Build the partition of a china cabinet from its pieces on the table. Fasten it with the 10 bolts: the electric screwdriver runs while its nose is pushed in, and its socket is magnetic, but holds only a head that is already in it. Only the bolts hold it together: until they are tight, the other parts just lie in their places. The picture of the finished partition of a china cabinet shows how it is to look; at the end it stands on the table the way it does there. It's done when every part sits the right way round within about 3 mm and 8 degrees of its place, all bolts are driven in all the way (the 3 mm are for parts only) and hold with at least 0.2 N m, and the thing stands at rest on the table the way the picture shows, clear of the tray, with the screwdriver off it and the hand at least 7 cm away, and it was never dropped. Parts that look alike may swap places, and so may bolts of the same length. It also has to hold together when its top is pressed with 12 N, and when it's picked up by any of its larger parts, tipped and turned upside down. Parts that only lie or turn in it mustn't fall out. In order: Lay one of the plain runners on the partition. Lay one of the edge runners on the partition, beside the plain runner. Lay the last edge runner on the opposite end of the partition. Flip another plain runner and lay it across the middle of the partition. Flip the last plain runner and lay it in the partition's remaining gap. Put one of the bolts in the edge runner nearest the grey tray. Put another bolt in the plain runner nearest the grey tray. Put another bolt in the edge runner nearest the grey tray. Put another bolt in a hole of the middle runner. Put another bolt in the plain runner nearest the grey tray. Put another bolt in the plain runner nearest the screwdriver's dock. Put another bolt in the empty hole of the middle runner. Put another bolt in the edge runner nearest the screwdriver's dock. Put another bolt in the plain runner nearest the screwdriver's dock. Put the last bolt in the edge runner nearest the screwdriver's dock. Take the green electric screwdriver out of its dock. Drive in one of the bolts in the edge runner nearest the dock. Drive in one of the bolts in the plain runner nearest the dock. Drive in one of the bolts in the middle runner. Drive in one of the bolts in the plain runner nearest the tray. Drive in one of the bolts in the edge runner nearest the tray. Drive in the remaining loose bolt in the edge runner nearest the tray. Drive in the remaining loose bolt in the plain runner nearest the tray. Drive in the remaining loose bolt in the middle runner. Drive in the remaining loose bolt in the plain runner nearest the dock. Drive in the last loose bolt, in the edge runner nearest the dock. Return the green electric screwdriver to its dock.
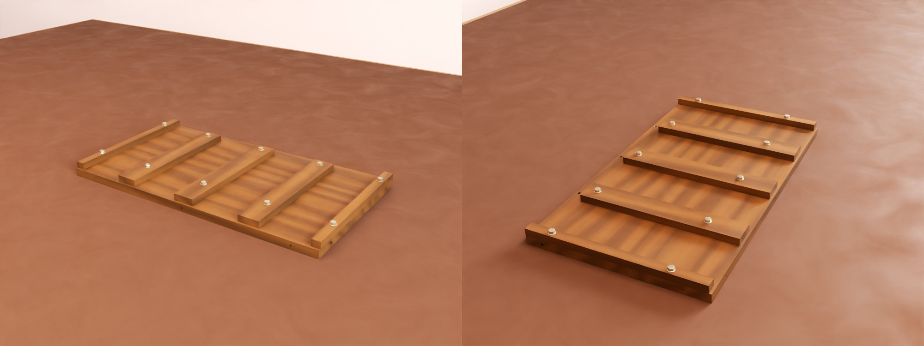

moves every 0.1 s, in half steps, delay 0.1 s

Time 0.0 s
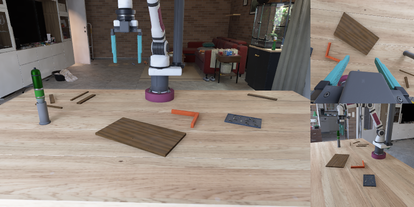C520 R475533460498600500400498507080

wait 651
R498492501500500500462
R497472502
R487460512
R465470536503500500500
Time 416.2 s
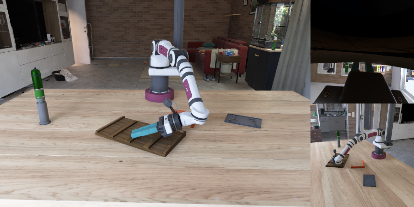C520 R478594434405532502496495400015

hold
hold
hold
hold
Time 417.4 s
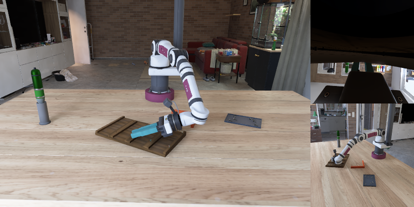C520 R478594434405532502496495400015

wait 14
R500496500500500500497
R502476499
R510456500499498498507
R538446507494496492500
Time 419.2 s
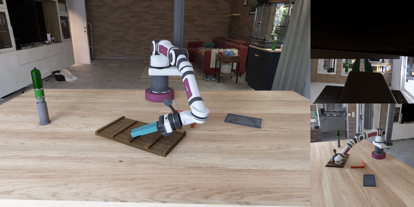C520 R478592434405532502496495400012

R567450512489496486500
R588464521484496482500
R600478527480498477500
R604488529478500474500
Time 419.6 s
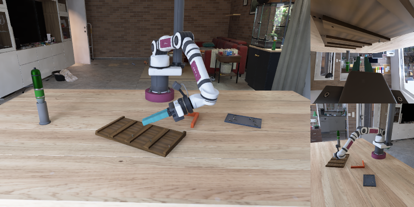C520 R488582436408539497499489401012

R604492529476502471500
R601494532477506470500
R597494533477508470500
R590498530477510470500
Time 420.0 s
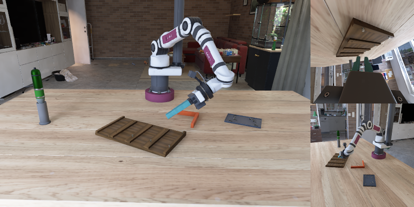C520 R513580443418556487495471404012

R583500528479512468500
R579498526480514467500
R578498524482516469500
R577502523483516468500
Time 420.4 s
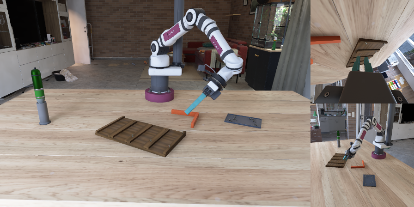C520 R529579449430569482483459410012

R574504522483518468500
R573504520484520469500
R577506523486520468500
R578508521488520467500
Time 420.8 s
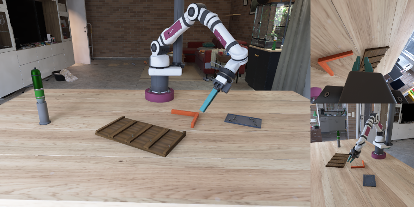C520 R547580455446582480460454421012

R580510520489522468500
R580510520492522469500
R578510521492522469500
R580510520493524468500
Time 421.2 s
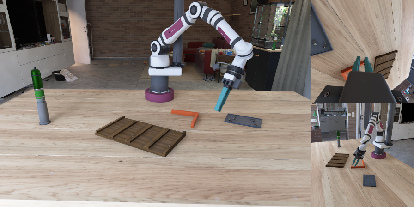C520 R564582459462590480438459433012

R581510522493524468500
R585512524496524468500
R586512525496524468500
R586514525499526468500
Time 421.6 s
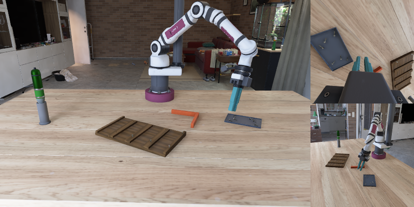C520 R581584464479596480420472447012

R586516528500526470500
R580520530502522473500
R570522527502518476500
R555530524503516480500
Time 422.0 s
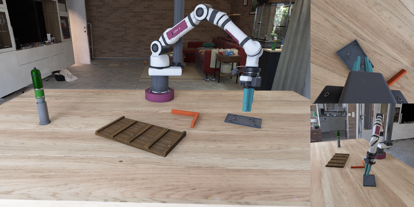C520 R599587470495598482408489463012

R538538517502512486500
R522536509
R510530503
R504518499500500497500
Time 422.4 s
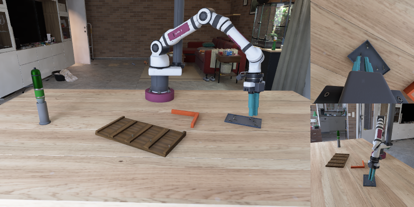C520 R607593474503599483404498471012

hold
hold
hold
hold
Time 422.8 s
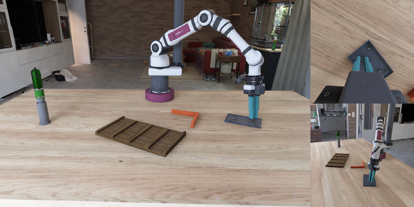C520 R608596474504598483404499471012

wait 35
R500504500
R501512502
R503518500500502500500
R503516500
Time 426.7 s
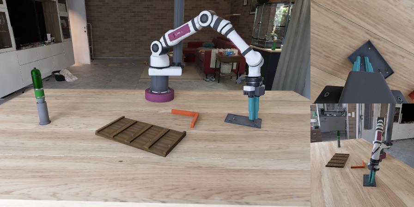C520 R608598474504599483404499471012

R501512502
hold
hold
R500502500500500500497
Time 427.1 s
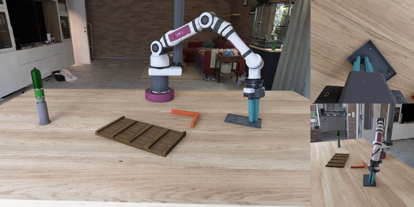C520 R609600474504599483404499472012

hold
R500502500500500500497
hold
hold
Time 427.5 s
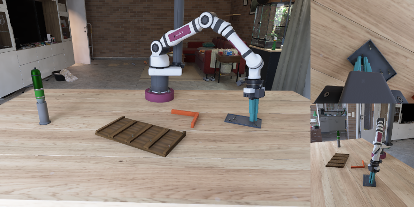C520 R609600474504598483404499472006

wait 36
R499500498
R499484498
R495462496501498502500
R476450491500490510500
R452448483499484518500
R440460483500480523500
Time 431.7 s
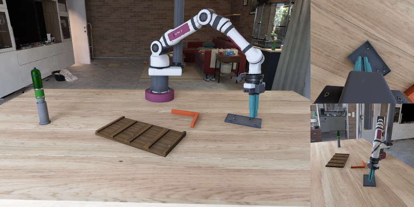C520 R608594473503599484405498470006

R432472483502476526500
R432482483503474528500
R432488483504476529500
R434490485504476529500
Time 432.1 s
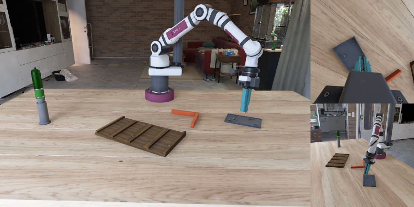C520 R593586469488598483414481453006

R432490486506476531500
R435490486506476531500
R436490485508478531500
R436492488510480530500
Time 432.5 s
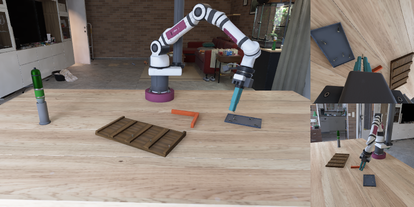C520 R578584466471594483429467438006

R438492487510480530500
R440490487511480532500
R442490486513480530500
R442492486514480529500
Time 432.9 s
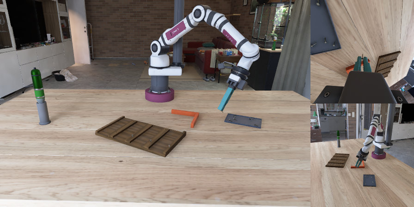C520 R565582463454587484448459425006

R444494485516482531500
R445494484516484531500
R444496485517486530500
R442496483518486531500
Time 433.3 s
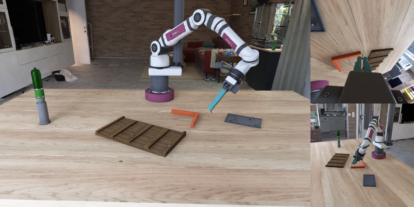C520 R552580460438577486468459415006

R442498486520488530500
R442498486520490530500
R444498485522492529500
R440500483522494529500
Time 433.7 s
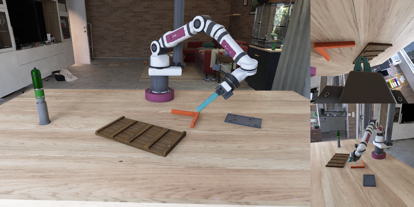C520 R540579456424564491484467407006

R438502481523496528500
R436504481523498528500
R431506482525502526500
R431512484522506523500
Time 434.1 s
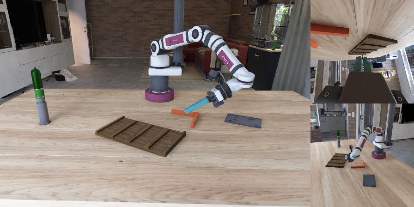C520 R528579453414550497491480402006

R434518485520508520500
R444526489516508515500
R457534492510506510500
R474534495505504506500
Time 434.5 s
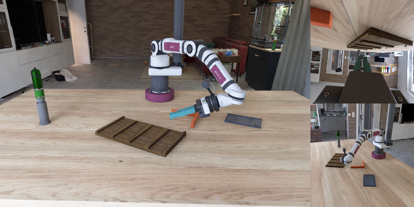C520 R513583449407534511487496401006

R490532497
R497524500
R500516500
hold
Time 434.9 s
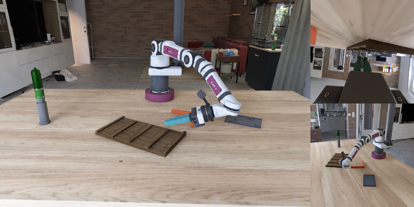C520 R509590449406531514485498401006

R502504499
hold
R500500500
hold
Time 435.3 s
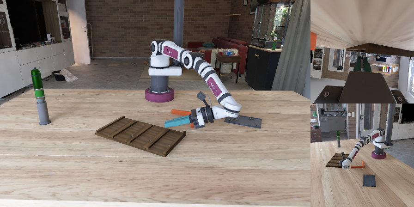C520 R509591448406531513485498401006

hold
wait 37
R500502500
R500504500
R500506500
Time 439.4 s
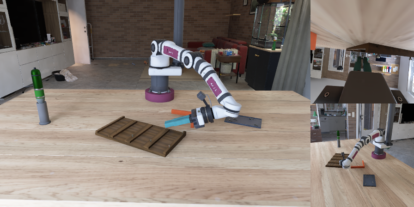C520 R509591449406531513486498401006

R500506500
R500506500
R500506500
hold
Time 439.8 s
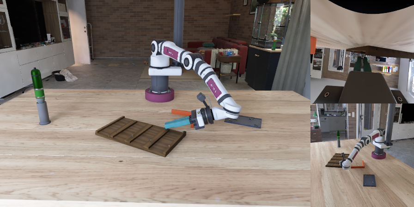C520 R509592449406531513485498401006

hold
hold
hold
hold
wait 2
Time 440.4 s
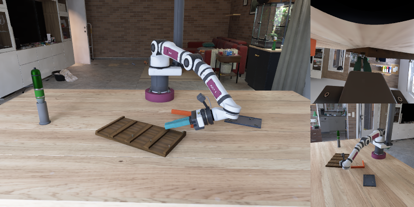C520 R509593449406531513486498401006

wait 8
R500502500
R500504500
R500504500
R500504500
hold
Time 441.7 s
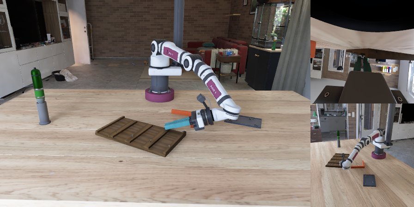C520 R509593449406531513485498401006

R500502500500500500509
hold
hold
hold
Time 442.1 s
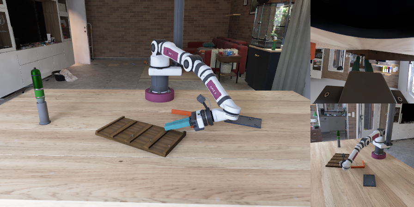C520 R509594449406531513485498401015

hold
hold
hold
hold
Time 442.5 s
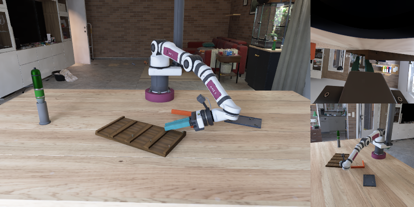C520 R509594449406531513485498401015

hold
hold
hold
hold
